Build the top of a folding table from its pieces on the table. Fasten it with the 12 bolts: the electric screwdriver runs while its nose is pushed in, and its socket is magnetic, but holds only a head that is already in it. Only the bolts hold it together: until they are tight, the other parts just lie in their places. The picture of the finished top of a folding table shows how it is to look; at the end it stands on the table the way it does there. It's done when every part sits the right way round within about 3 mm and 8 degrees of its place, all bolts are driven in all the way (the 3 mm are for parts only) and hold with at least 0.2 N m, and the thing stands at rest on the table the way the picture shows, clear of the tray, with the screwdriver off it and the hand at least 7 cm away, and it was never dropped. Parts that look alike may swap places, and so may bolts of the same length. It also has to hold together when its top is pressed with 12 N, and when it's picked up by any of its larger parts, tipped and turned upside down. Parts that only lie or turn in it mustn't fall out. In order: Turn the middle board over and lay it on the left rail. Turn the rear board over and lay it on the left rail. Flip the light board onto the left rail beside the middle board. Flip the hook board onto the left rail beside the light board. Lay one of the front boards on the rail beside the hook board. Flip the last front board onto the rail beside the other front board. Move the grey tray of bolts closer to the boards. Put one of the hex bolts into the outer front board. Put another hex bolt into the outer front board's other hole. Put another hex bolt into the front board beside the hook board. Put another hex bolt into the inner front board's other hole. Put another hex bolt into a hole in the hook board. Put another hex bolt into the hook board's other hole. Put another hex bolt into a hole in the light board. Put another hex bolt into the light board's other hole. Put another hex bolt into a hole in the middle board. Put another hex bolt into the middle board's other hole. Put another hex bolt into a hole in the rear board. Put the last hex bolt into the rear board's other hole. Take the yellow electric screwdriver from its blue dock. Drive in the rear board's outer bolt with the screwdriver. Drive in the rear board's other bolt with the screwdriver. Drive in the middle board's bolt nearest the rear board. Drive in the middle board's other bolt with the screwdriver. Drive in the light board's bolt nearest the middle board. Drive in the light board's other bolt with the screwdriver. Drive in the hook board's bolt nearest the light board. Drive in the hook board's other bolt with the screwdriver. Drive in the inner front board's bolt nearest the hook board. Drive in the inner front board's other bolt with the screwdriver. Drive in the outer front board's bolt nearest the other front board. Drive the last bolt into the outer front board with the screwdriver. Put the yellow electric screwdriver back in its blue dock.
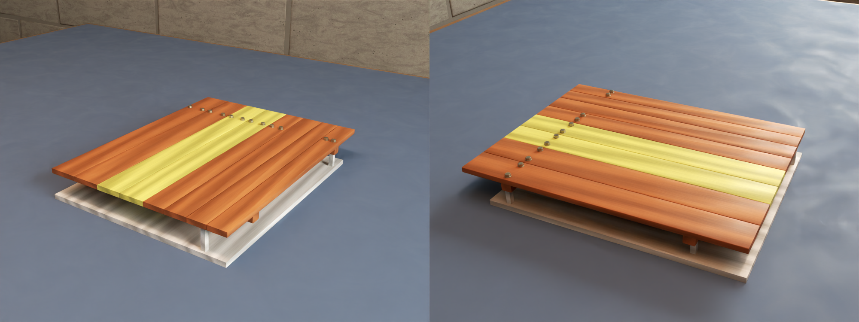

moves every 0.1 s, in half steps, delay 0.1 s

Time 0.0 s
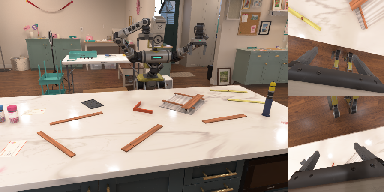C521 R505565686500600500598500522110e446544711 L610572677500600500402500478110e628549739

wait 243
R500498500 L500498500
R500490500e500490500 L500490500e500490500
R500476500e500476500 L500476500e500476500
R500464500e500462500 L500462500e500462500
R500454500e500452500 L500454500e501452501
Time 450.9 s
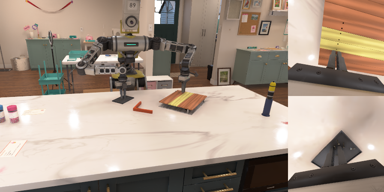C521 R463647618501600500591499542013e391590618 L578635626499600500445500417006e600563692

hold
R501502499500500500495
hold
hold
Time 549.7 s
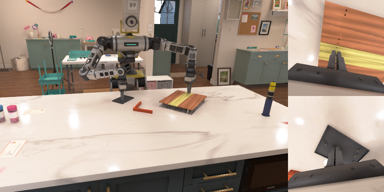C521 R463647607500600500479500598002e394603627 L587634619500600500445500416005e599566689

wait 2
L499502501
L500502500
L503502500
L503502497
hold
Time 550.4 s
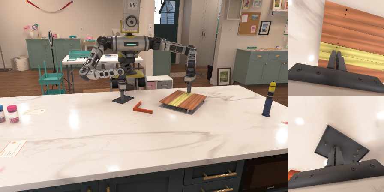C521 R463647607500600500479500598002e394603627 L587634619500600500445500416005e599566689

L499502496
L497502497
L496502498
L496502501
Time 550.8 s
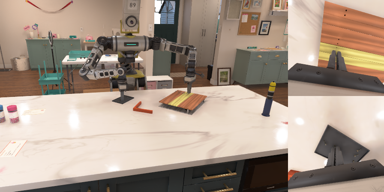C521 R463647607500600500479500598002e394603627 L587634619500600500445500416005e599566689

hold
L501502504
L504502504
hold
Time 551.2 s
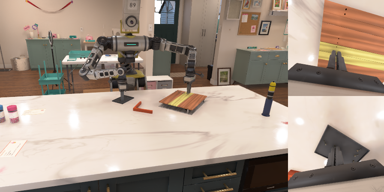C521 R463647607500600500479500598002e394603627 L587634619500600500445500416005e599566689

L506504500
L506502497
hold
L503502497
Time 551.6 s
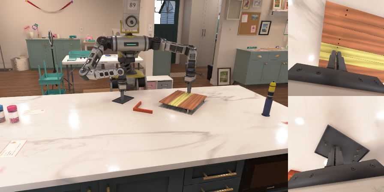C521 R463647607500600500479500598002e394603627 L587634619500600500445500416005e599566689

L502502496500500500500
L500502494
L499502493
L497502494
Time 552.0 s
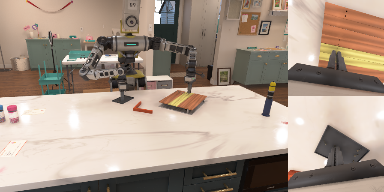C521 R463647607500600500479500598002e394603627 L588634619500600500445500416005e599566689

L496502498
L497502500
hold
L499502501
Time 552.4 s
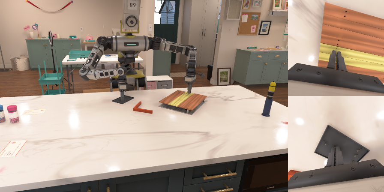C521 R463647607500600500479500598002e394603627 L588634619500600500445500416005e599566689

hold
hold
L500504500
hold
L500504500
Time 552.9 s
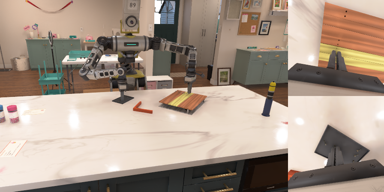C521 R463647607500600500479500598002e394603627 L588635619500600500445500416005e599566689

hold
L500502500
L500504500
hold
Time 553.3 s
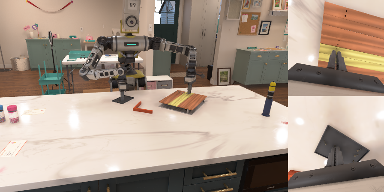C521 R463647607500600500479500598002e394603627 L588635619500600500445500416005e599566689

L500504500
L500504500499502499500
hold
L500502500500500500500
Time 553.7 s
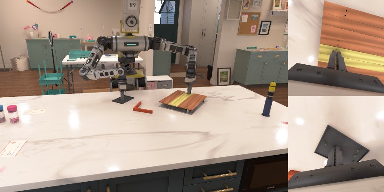C521 R463647607500600500479500598002e394603627 L588636619501600499444500417005e599567689

hold
L500504500
hold
L500506500
hold
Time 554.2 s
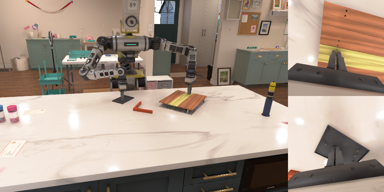C521 R463647607500600500479500598002e394603627 L588636619500600499445500417005e599567689

L500504500
L500504500501500499500
L500502500
hold
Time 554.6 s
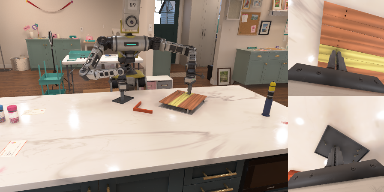C521 R463647607500600500479500598002e394603627 L588636619501600500445500417005e599567689

hold
R500500500 L500500500
hold
hold
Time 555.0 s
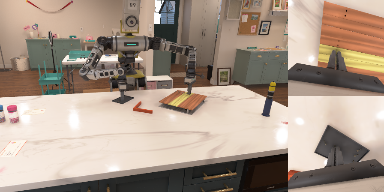C521 R463647607500600500479500598002e394603627 L588636619501600500445501417005e599567689

hold
hold
hold
hold
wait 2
